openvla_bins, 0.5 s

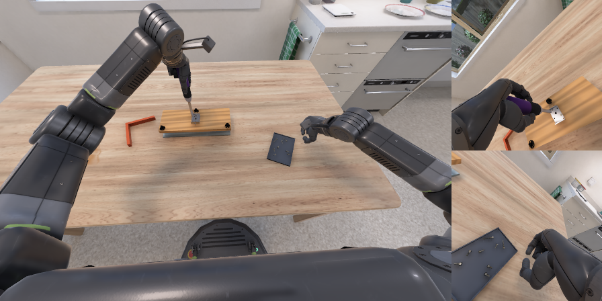R 318 -54 623, -1 53 85, 5 -85 53, 1, tips 17 35 106, 18 59 108, 6 44 74, -10 40 66, -21 39 59. L -146 -231 554, -7 59 81, 8 81 -58, 22, tips 15 -28 124, 24 -65 125, 6 -65 125, -10 -41 58, -22 -41 51. Base. Head -3 53. Camera 554, 0 -53 -85

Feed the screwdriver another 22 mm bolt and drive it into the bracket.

128 128 128 128 128 128 4 128 128 128 128 128 128 128 128 128 128 128 128 128 128 128 128 130 130 128 127 128 19 128 128 128 128 128 128 128 128 128 128 128 128 128 128 128 128 128 128 128 128
